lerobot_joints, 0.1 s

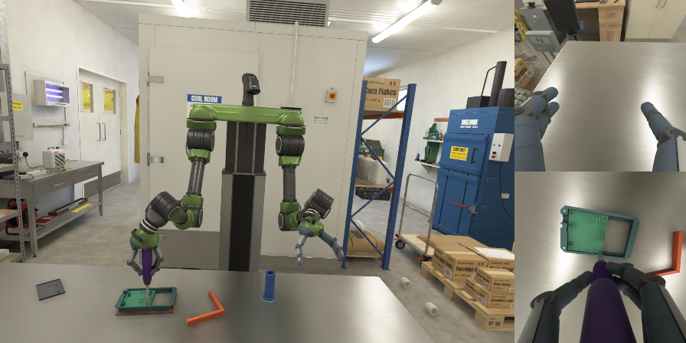R joints 4 21 100 -35 -100 -127, 584 -315 919, 0 3 -100, -34 94 3, 18, tips 0 -17 144, 12 16 146, -12 19 146. L joints 12 8 121 40 -86 73, 632 265 1013, 78 16 -60, 9 -99 -14, 118, tips 0 68 145, 12 -67 146, -12 -67 147. Torso joints 597. Base. Camera 1473 0 1433, -98 5 -17, 4 100 6
{"right_j1.pos": 4.2, "right_j2.pos": 20.5, "right_j3.pos": 100.4, "right_j4.pos": -34.9, "right_j5.pos": -100.5, "right_j6.pos": -126.7, "right_grip.pos": 14, "right_thumb_x.pos": 0.0, "right_thumb_y.pos": -17.4, "right_thumb_z.pos": 144.0, "right_index_x.pos": 11.5, "right_index_y.pos": 16.0, "right_index_z.pos": 145.7, "right_middle_x.pos": -11.5, "right_middle_y.pos": 19.3, "right_middle_z.pos": 145.5, "left_j1.pos": 12.0, "left_j2.pos": 7.6, "left_j3.pos": 121.3, "left_j4.pos": 39.8, "left_j5.pos": -85.7, "left_j6.pos": 73.0, "left_grip.pos": 94, "left_thumb_x.pos": 0.0, "left_thumb_y.pos": 68.1, "left_thumb_z.pos": 145.4, "left_index_x.pos": 11.5, "left_index_y.pos": -67.1, "left_index_z.pos": 146.2, "left_middle_x.pos": -11.5, "left_middle_y.pos": -66.9, "left_middle_z.pos": 146.8, "t1.pos": 597.3, "forward.pos": 0.0, "left.pos": 0.0, "turn_left.pos": 0.0}

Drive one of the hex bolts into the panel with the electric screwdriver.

{"right_j1.pos": 4.1, "right_j2.pos": 19.9, "right_j3.pos": 100.6, "right_j4.pos": -34.9, "right_j5.pos": -99.9, "right_j6.pos": -126.3, "right_grip.pos": 3, "right_thumb_x.pos": 0.0, "right_thumb_y.pos": 9.0, "right_thumb_z.pos": 130.4, "right_index_x.pos": 11.5, "right_index_y.pos": -5.9, "right_index_z.pos": 135.9, "right_middle_x.pos": -11.5, "right_middle_y.pos": -5.1, "right_middle_z.pos": 134.7, "left_j1.pos": 11.9, "left_j2.pos": 7.7, "left_j3.pos": 121.3, "left_j4.pos": 39.8, "left_j5.pos": -85.7, "left_j6.pos": 73.1, "left_grip.pos": 93, "left_thumb_x.pos": 0.0, "left_thumb_y.pos": 67.9, "left_thumb_z.pos": 145.4, "left_index_x.pos": 11.5, "left_index_y.pos": -66.4, "left_index_z.pos": 146.3, "left_middle_x.pos": -11.5, "left_middle_y.pos": -66.2, "left_middle_z.pos": 146.5, "t1.pos": 597.0, "forward.pos": 0.0, "left.pos": 0.0, "turn_left.pos": 0.0}
